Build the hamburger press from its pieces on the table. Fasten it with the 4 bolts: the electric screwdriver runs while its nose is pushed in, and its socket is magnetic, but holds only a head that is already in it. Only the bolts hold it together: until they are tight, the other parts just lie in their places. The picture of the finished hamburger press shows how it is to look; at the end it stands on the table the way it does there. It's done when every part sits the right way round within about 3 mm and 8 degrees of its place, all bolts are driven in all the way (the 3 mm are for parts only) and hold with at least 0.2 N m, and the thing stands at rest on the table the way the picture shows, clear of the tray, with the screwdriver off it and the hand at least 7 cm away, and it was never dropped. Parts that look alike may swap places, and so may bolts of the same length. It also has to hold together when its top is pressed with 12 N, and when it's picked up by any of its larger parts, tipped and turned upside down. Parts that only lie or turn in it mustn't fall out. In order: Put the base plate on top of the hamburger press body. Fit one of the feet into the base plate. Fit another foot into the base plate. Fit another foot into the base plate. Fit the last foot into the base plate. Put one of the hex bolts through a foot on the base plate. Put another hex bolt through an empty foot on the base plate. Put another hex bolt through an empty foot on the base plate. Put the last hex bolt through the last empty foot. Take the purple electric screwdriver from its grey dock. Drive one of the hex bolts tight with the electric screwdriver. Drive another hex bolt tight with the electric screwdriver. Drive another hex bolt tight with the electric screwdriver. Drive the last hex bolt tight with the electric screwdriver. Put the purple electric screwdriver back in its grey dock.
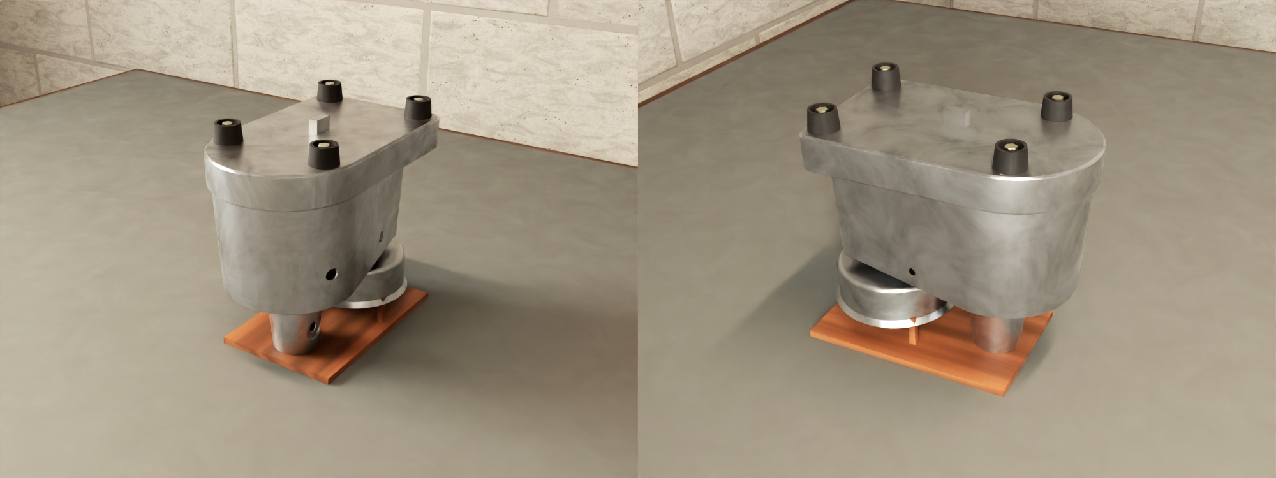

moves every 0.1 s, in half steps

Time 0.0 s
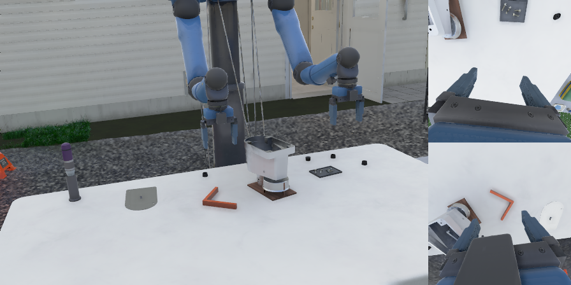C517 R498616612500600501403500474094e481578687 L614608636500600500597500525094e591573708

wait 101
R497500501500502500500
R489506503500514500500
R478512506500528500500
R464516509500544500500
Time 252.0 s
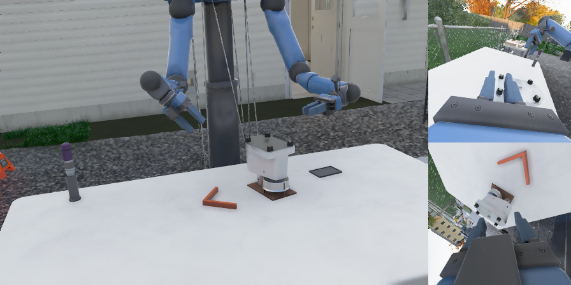C517 R476604635564577500434556550064e454579712 L579597642416515448448501585023e591577742

R397518510493510519500 L502496501
R398518512495510520500
R399516515494512522500
R398514517496510523500
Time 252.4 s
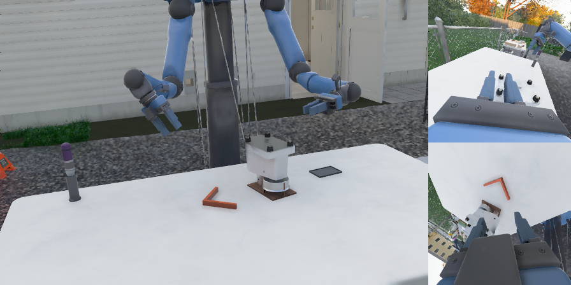C517 R455607637553584492431549553064e448581716 L579596642416514448448501585023e591577742

R396514516497508521500
R396512516497508521500
R394512515499510522500
R396510516501510522500
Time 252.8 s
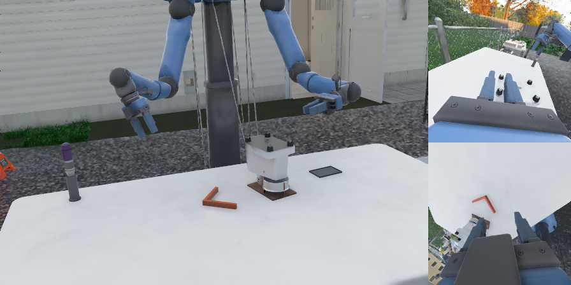C517 R429611641536592485427538557064e443580718 L579596642416514448448501585023e591577742

R397510519501508522500
R395508518501506522500
R395506518501508522500
R398506517500508521500
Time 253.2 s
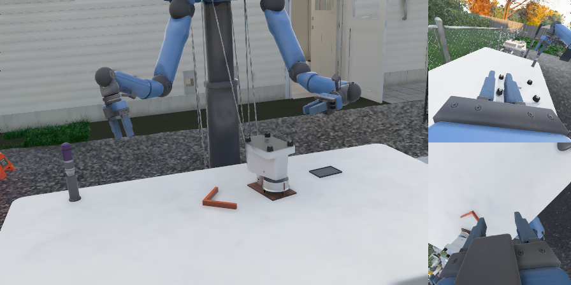C517 R406613645520597485426526562064e436579718 L579596642416514448448501585023e591577742

R397506519500508521500
R397506519501508522500
R398506520501508522500
R397504519501508522500
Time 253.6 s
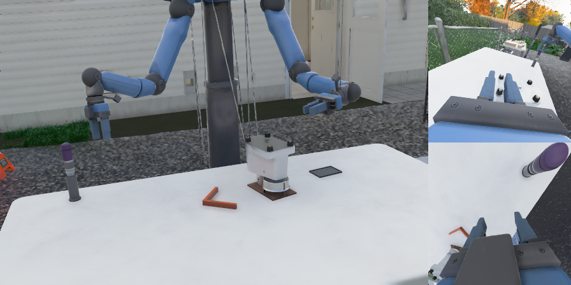C517 R383615649504599484427514567064e430576719 L579596642416514448448501585023e591577742

R397504519501506522500
R407504517501506522500
R422504515502506517500
R445500512500504512500
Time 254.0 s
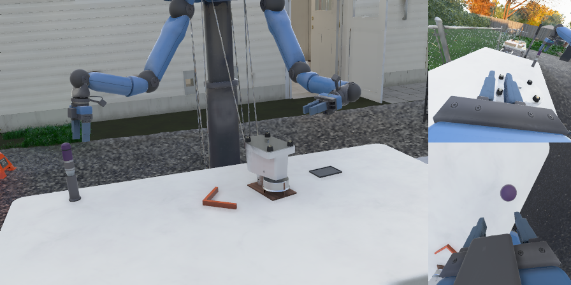C517 R362616653490598486429503570064e423572718 L579596642416514448448501585023e591577742

R465498508499502509500
R485498503
hold
R500500500
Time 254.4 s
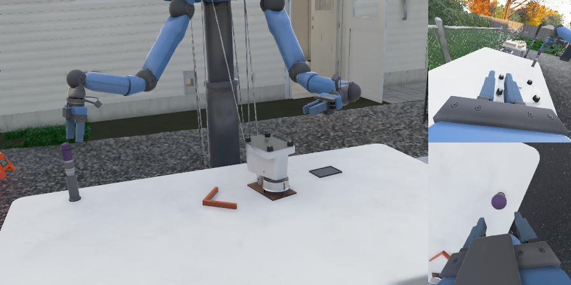C517 R357616654486598486430500571064e422572718 L579596642416514448448501585023e591577742

hold
hold
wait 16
R500500500
R494510494
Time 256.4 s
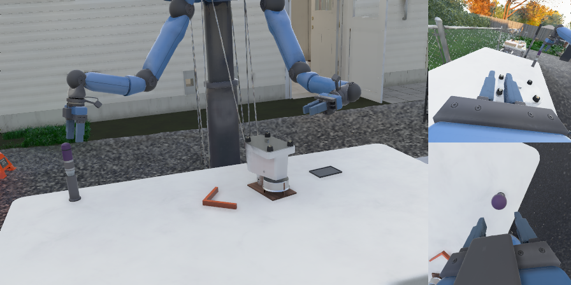C517 R357616654486598485430500571064e422572718 L579596642416514448448501585023e591577742

R485524489
R477540484
R471550478
R474546480
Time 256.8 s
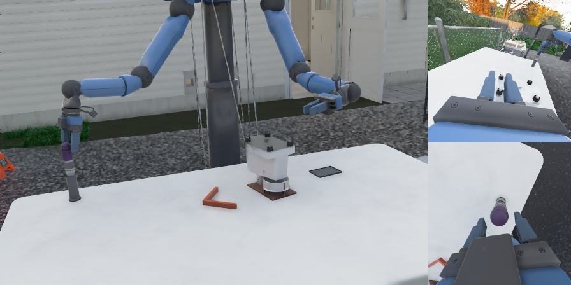C517 R352626650486598486430500571064e418567715 L579596642416514448448501585023e591577742

R482540487
R491536492
R496534495
R496528495
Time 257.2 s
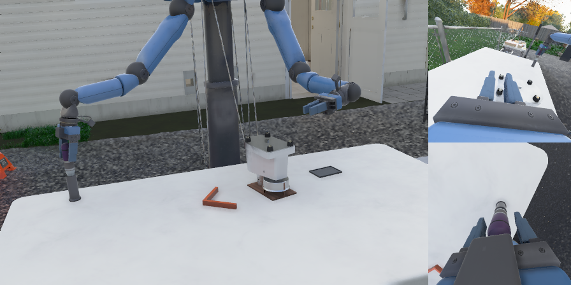C517 R350634648486598486430500571064e415563712 L579596642416514448448501585023e591577742

R496522495
R498512496
hold
hold
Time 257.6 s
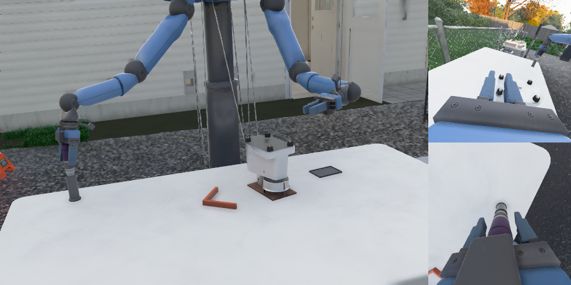C517 R349636647486598485430500571064e414561711 L579596642416514448448501585023e591577742

R502498501500502500460
R501498503500502500460
R499498502500500500460
R500500500500500500460
